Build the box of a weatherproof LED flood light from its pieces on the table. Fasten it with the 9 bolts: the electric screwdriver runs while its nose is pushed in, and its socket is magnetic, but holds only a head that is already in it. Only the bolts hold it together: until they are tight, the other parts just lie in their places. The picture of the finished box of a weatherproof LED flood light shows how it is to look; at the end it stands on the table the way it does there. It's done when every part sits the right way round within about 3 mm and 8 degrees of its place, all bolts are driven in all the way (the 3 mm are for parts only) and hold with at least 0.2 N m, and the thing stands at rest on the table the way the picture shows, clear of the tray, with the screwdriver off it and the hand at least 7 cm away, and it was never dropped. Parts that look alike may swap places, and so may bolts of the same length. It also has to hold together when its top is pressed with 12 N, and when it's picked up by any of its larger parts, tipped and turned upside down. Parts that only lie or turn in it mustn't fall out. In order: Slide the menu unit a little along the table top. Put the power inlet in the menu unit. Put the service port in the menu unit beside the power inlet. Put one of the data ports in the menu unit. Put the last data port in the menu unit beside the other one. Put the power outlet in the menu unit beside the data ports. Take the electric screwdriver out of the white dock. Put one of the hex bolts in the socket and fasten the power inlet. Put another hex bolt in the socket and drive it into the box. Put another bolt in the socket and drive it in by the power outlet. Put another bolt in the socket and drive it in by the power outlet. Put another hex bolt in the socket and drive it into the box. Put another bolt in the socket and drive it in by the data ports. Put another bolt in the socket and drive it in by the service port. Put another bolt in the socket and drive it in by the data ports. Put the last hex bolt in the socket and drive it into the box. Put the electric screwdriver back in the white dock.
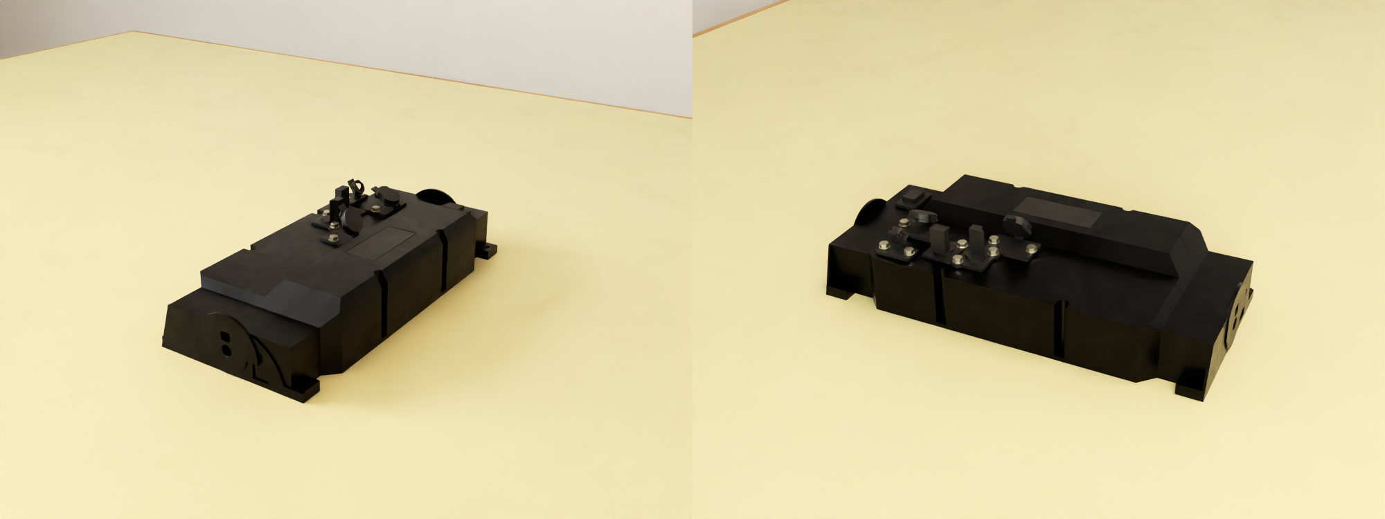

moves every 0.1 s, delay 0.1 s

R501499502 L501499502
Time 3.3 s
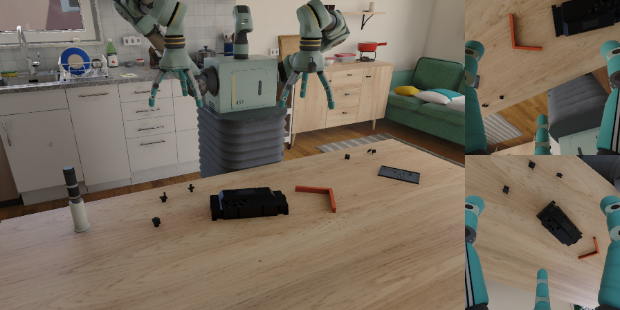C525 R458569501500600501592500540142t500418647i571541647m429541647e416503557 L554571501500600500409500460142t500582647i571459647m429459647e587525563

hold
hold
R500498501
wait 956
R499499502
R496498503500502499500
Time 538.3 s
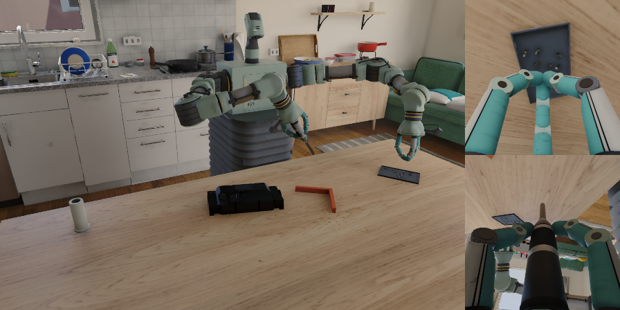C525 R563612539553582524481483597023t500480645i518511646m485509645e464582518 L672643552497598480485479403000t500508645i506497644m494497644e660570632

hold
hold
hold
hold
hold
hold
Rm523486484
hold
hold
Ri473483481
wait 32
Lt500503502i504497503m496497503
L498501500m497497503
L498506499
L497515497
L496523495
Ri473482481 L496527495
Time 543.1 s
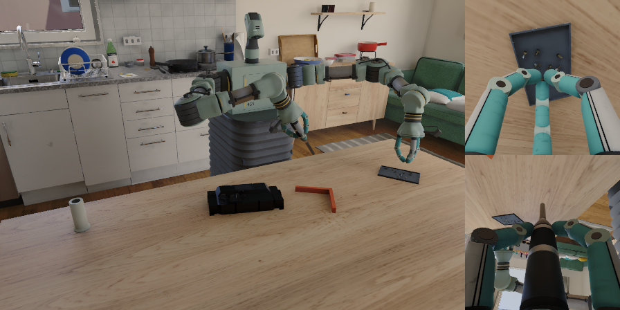C525 R563612539553582524481483597023t500480645i518511646m485509645e464582518 L672645551497598479485479403006t500511647i509495647m491495647e660571631

L496526495
L497521496
L497515497
Ri473483481 L498509498
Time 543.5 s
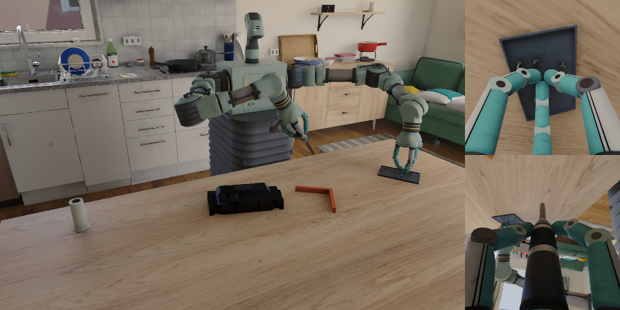C525 R563612539553582524481483597023t500480645i519511646m485508645e464582518 L671655549497598480485480403006t500511647i510495647m491494647e659576628

L498505500
Lm499500500
L499503501
hold
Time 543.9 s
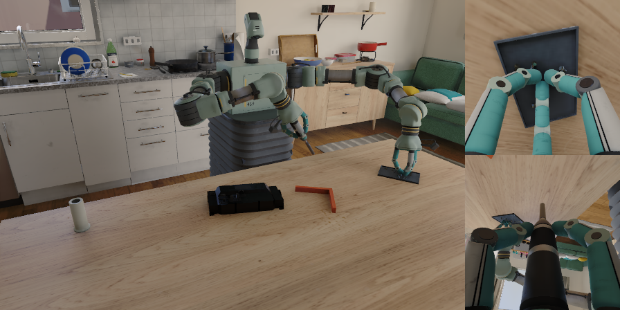C525 R562612539553582524481483597023t500480645i519511646m485508645e464582518 L671657548497598479486479403005t500511647i509495646m492495646e659577627

Lm498499501
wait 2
Li502498501m498499501
hold
Rm523487485 Li503498502m497498502
hold
L499502502
Li503498502m496498502
L500501504
hold
L501502505i504497502
L500502506m496497503
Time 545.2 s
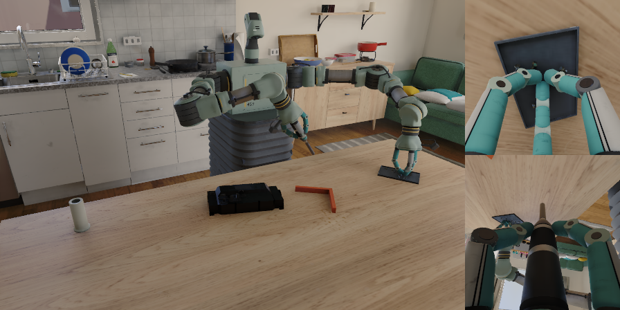C525 R562612539553581524481483597023t500480645i519511646m485509645e464582518 L671657549497598479485479403005t500511647i509495646m491496646e659577627

L500502506i504497503
L500502506i504496503m496496503
L500503505t500498500i502497502m499497502
Lt500495500i496501501m504500501
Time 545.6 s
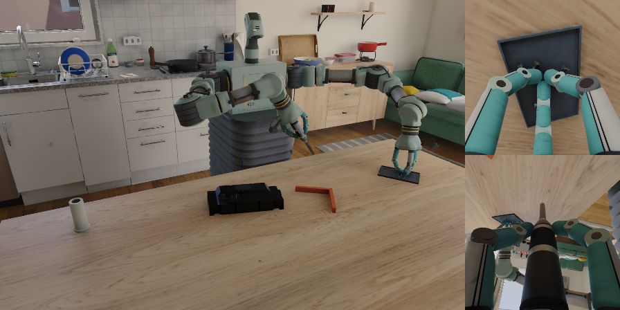C525 R562612539553581524481483597023t500480645i519511646m485509645e464582518 L671657549497598479485479403005t500511647i509496646m491497646e660577628

Lt500495500m505500500
Lt500495500i495501500m506500500
Lt500496498i496500498m505500498
Lt500490495i489504494m512505494
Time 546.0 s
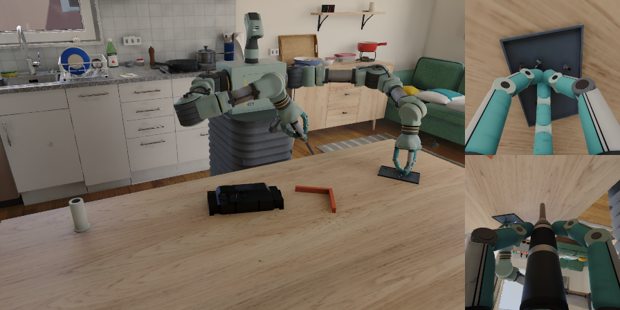C525 R562612539553581524481483597023t500480645i519511646m485509645e464582518 L671657550497598479486479403000t500509648i507498647m493498647e660577629

Lt500484491i482509488m519509488
Lt500481489i479511485m522511485
hold
L500501502
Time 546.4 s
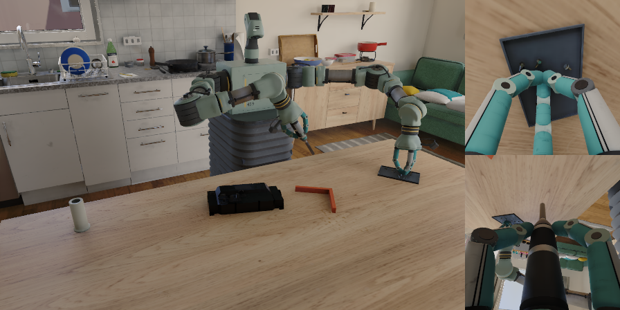C525 R562612539553581524481483597023t500480645i519511646m485509645e464582518 L671657550497598479486479403000t500507647i505498646m494499646e660577629

L500500502
L500497502
L499494502
L498485502500499500500
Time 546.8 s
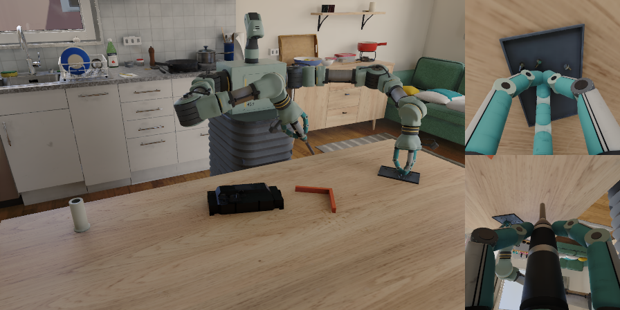C525 R562612539553581524481483597023t500480645i519511646m485509645e464582518 L671657550497598479486479403000t500507647i505498646m494498646e660577629

L496474501500498501500
L488468502500492504500
L476469502501484507500
L461477503502473512500
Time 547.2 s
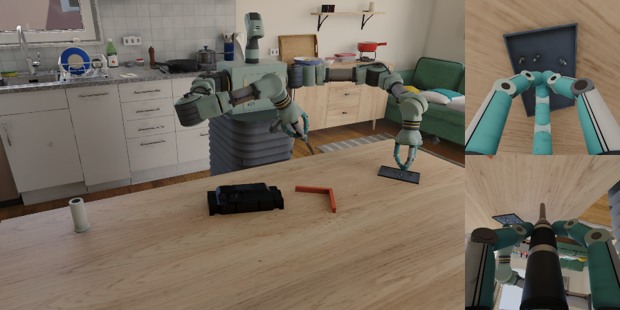C525 R563612539553582524481483597023t500480645i519511646m485509645e464582518 L670651550496598479489479403000t500507647i504497646m495497646e660574630

L449485503503465517500
L442491504504459520500
L439494504506457522500e501501502
L440496505508456522500
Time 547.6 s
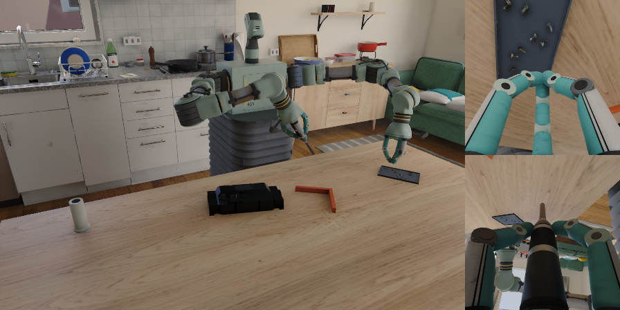C525 R562612539553582524481483597023t500480645i519511646m485509645e464582518 L655645551487597479528483405000t500507647i504497646m495497646e660572633

L439496504509457522500
L440498504511457522500
L440497503512458522500
L440498504514458522500
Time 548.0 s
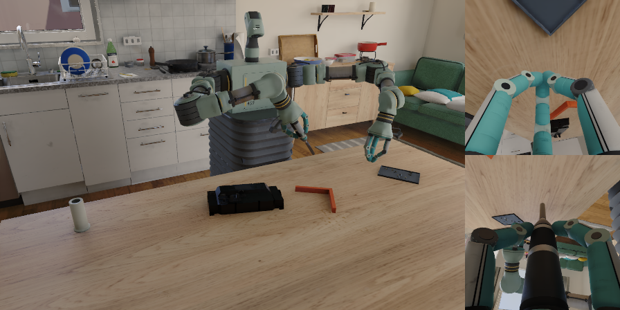C525 R563612539553582524481483597023t500480645i519511646m485509645e464582518 L634644552473594478573504431000t500507647i504497646m495497646e661573634

L440497504515458522500
L438497505517459523500e498507489
L437496505518460523500
L438496503519462522500
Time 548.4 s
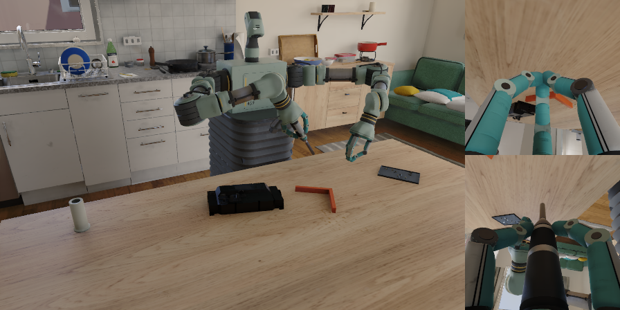C525 R562612539553582524481483597023t500480645i519511646m485509645e464582518 L614643554461589477591534477000t500507647i504497646m495497646e661576632

L440496502518465520500
L448497499515473516500
L456497497511481512500e493504478
Re502503500 L468498495
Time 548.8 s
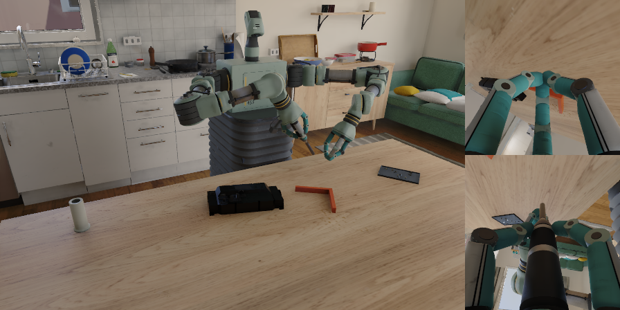C525 R562612539553581524481483597023t500480645i519511646m485509645e464582518 L593642554450583477580555523000t500507647i504497646m495497646e659578626

L479498495503495503500
L489499497
hold
L498499501
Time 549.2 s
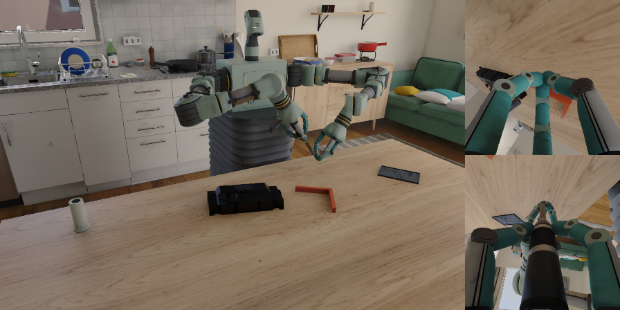C525 R562612539553581524481483597023t500480645i519511646m485509645e464582518 L584642552447582477574558533000t500507647i504497646m495497646e657578621

L499499501
Rm523486485
hold
hold
Rt500520489
hold
hold
hold
hold
hold
hold
hold
hold
hold
hold
hold
hold
hold
Rm523486484
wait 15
R499498502500501500500
R501500504502504501500
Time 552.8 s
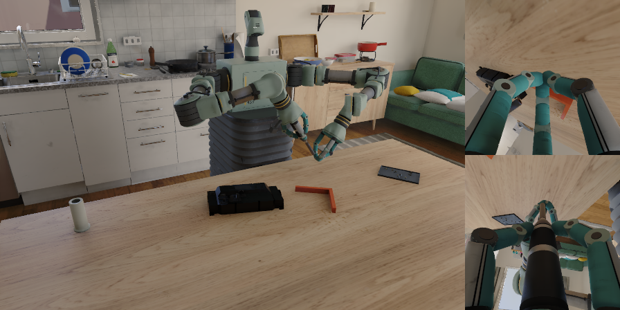C525 R562612539553581524481483597023t500480645i519511646m485508645e464582518 L584642552447581477574558533000t500507647i504497646m495497646e657579620

R504502506504507502500
R507504510508512503500
R509505512510514503500
R508504511509513503500
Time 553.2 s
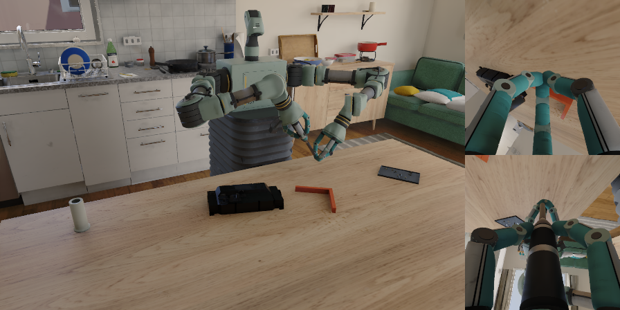C525 R564614541553581524491477597023t500480645i519511646m485508645e465583518 L584642552447581477574558533000t500507647i504497646m495497646e657579620

R506503508506509502500
R502501504503505502500
R500499502
hold
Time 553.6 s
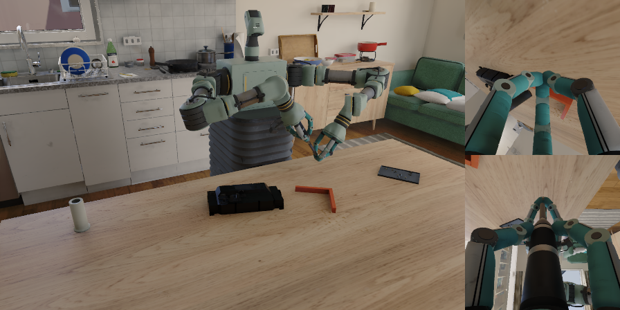C525 R566615544553581524502470595023t500480645i519511646m485508645e468586517 L584642552447581477574558533000t500507647i504497646m495497646e657579620

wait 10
R498499501
R497501501
R496503500
R495503500
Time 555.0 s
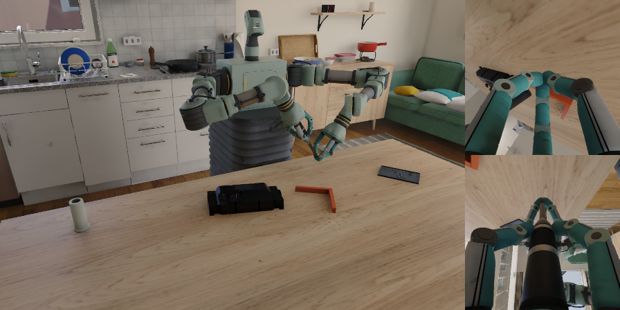C525 R566615544553581524502470595023t500480645i519511646m485508645e468585517 L584642552447581477574558533000t500507647i504497646m495497646e657579620

R496503500
R498502501
R500502501
R500500501
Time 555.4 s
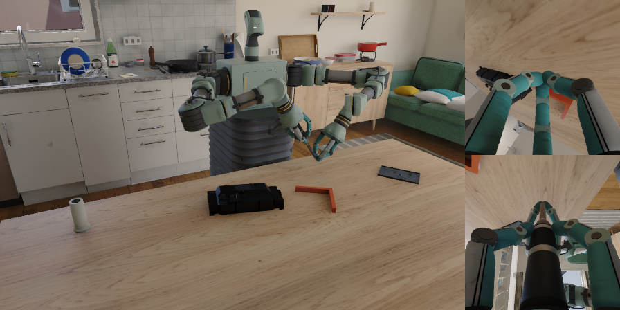C525 R565617543553581524502470595023t500480645i519511646m485508645e467587518 L584642552447581477574558533000t500507647i504497646m495497646e657579620

hold
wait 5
R499499501
R499501501
hold
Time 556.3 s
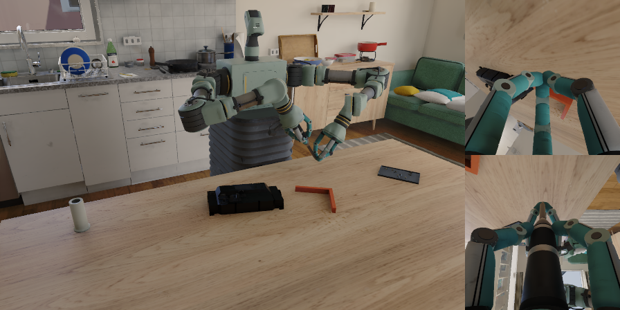C525 R565618543553581524502470595023t500480645i519511646m485508645e467587518 L584642552447581477574558533000t500507647i504497646m495497646e657579620

hold
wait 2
R500498502
hold
R500498503
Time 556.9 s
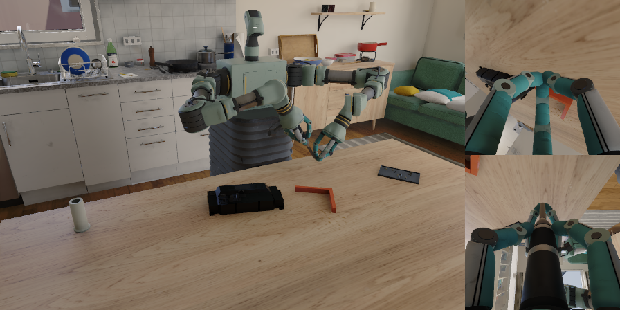C525 R565618543553581524502470595023t500480645i519511646m485508645e467587518 L584642552447581477574558533000t500507647i504497646m495497646e657579620

hold
R498499502
hold
R497499500
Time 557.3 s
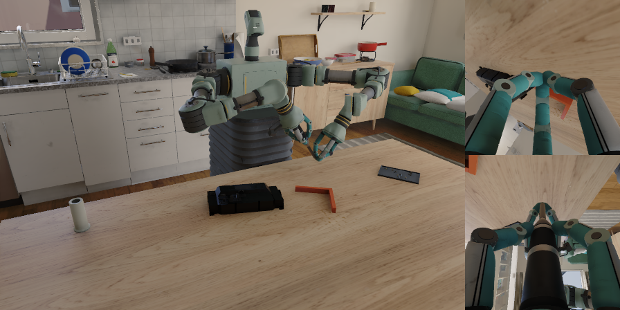C525 R566618544553581524502470595023t500480645i519511646m485508645e467587518 L584642552447581477574558533000t500507647i504497646m495497646e657579620

R498499499
R499499498
R501498499
hold
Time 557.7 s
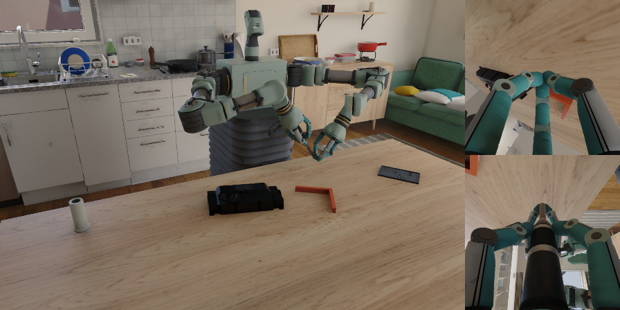C525 R565619543553581524502470595023t500480645i519511646m485508645e467588518 L584642552447581477574558533000t500507647i504497646m495497646e657579620

R501497502
hold
hold
R499499501
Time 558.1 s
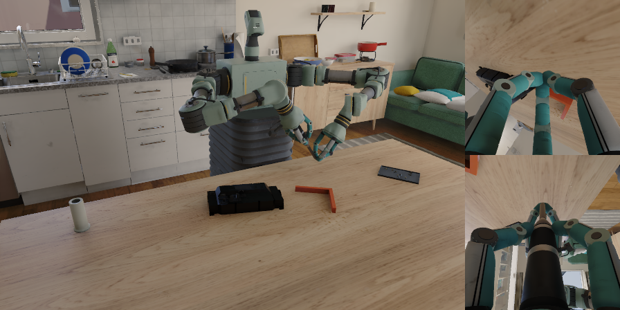C525 R566619543553581524502470595023t500480645i519511646m485508645e467587518 L584642552447581477574558533000t500507647i504497646m495497646e657579620

hold
hold
hold
hold
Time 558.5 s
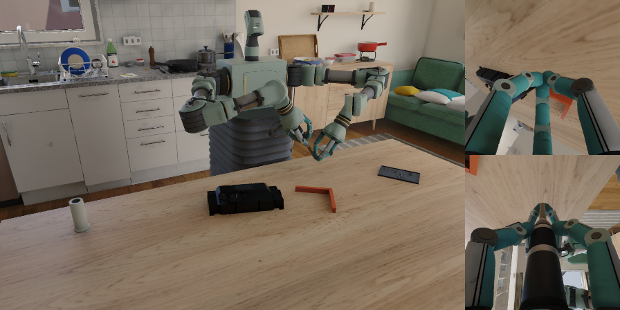C525 R566619543553581524502470595023t500480645i519511646m485508645e467588518 L584642552447581477574558533000t500507647i504497646m495497646e657579620

hold
Rt501519489
Rt501519489
Rt501520489
Rt501520489
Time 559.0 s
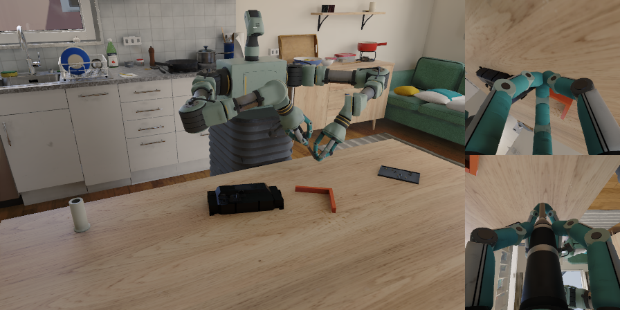C525 R566619543553581524502470595023t500480645i519510646m485508645e467588518 L584642552447581477574558533000t500507647i504497646m495497646e657579620

hold
hold
R500499502
R499498501
hold
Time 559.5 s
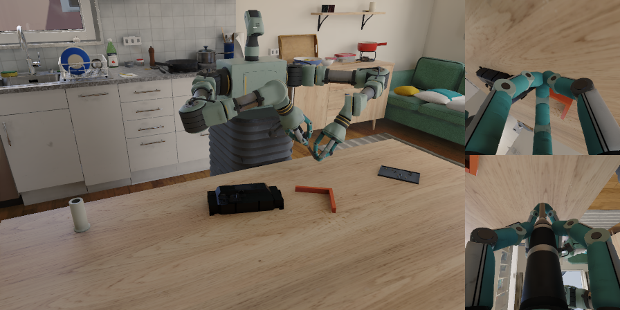C525 R566619544553581524502470595023t500480645i519510646m485508645e467588518 L584642552447581477574558533000t500507647i504497646m495497646e657579620

R497495500t501520490i472484481
R495492499t501520490
R494489497t501520490
R493487495500500499500t501520489
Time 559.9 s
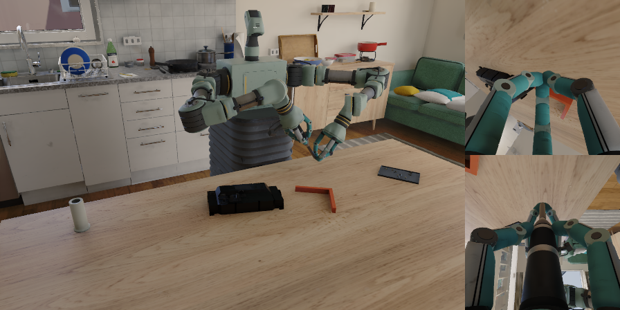C525 R565618543553581524502470595023t500480645i518511646m485508645e467587518 L584642552447581477574558533000t500507647i504497646m495497646e657579620

R493486493t501520489
R494484489t501520489
R495485488t501520489
R497488490t501520489
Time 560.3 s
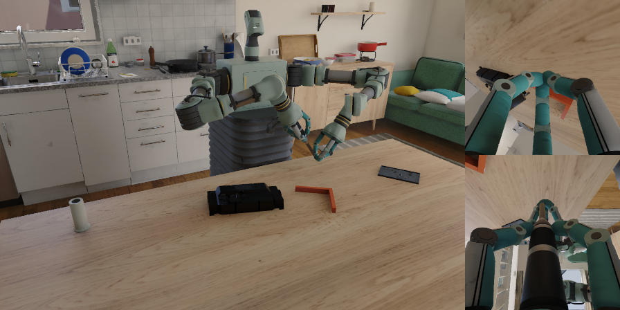C525 R563613540554581525502470595023t500480645i518511646m485508645e465585518 L584642552447581477574558533000t500507647i504497646m495497646e657579620

R498492494t501520489i473483481
Rt501520489
Rt501520489
Rt501520489m523487484
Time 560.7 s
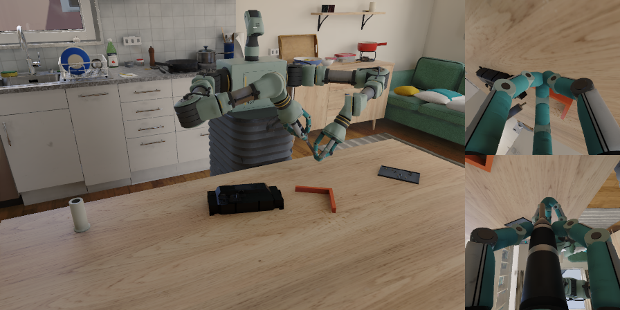C525 R563611538554581525502470595023t500480645i518510646m485508645e464583518 L584642552447581477574558533000t500507647i504497646m495497646e657579620

Rt501520489
Rt501520489
Rt501520489
Rt501520489
Rt501520489
Rt501520489
Rt501520489
Rt501520489
Rt501520489
Rt501520489
Rt501520489
Rt501520489
Rt501520489
Rt501520489
Rt501520489
Rt501520489
Rt501520489
Rt501520489
Rt501520489
Rt501520489
Rt501520489
Rt501520489
Rt501520489
Rt501520489
R497496500t501520489
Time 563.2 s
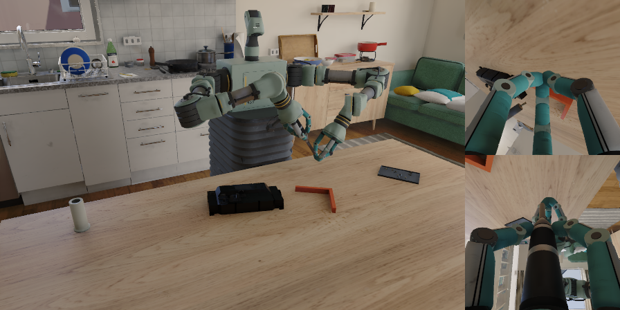C525 R563611538554581525502470595023t500480645i518510646m485508645e464583518 L584642552447581477574558533000t500507647i504497646m495497646e657579620

R494492499500500501500t501520489
R485489493499500503500t501520489
R473488485498500505500t501520489
R460490477496500507500t501520489
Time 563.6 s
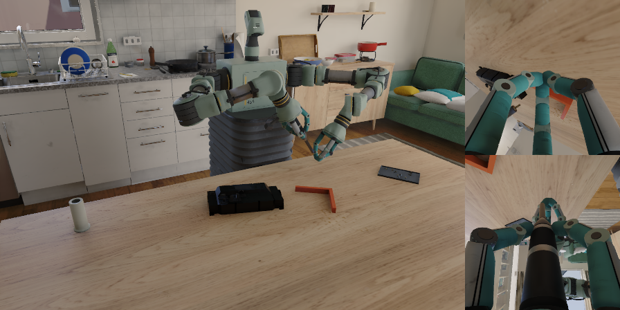C525 R560609536552582524503470595023t500480645i518510646m485508645e463582518 L584642552447581477574558533000t500507647i504497646m495497646e657579620

R451492472496500509500t501520489
R447494470495500510500t501520489
R446495469495500511500t501520489
R447496469495499511500t501520489
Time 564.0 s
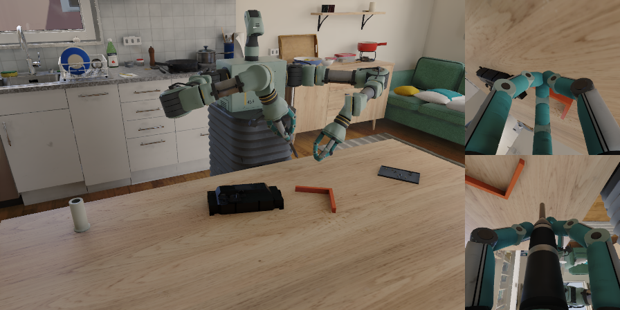C525 R544608527543588520506475597023t500480645i518510646m485508645e452576520 L584642552447581477574558533000t500507647i504497646m495497646e657579620

R447498469495499512500t501520489
R446498469495500511500t501520489
R445498469495500511500t501520489
R445498469495500511500t501520489
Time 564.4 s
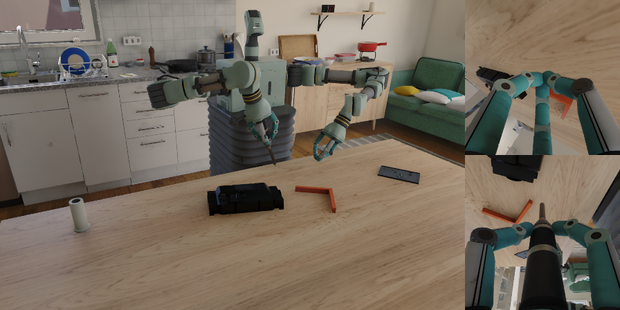C525 R528607517533593516507481598023t500480645i518510646m485508645e442570523 L584642552447581477574558533000t500507647i504497646m495497646e657579620

R446499469495500511500t501520489
R447500469495500512500t501520489
R448499468495500511500t501520489
R449499469495500511500t501520489
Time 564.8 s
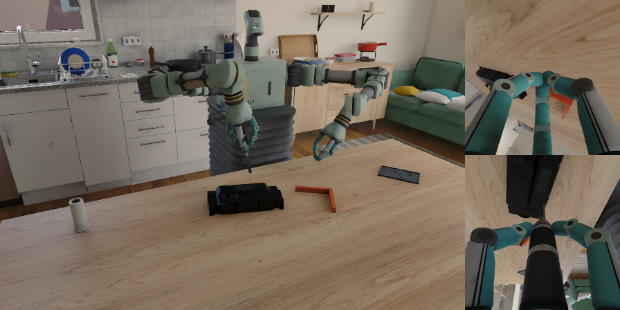C525 R506608504519598510510488599023t500480645i518510646m485508645e433566527 L584642552447581477574558533000t500507647i504497646m495497646e657579620

R450499470495500511500t501520490
R457499476495500509500t501520490
R468498482496500507500t501520490
R481498490t501520489
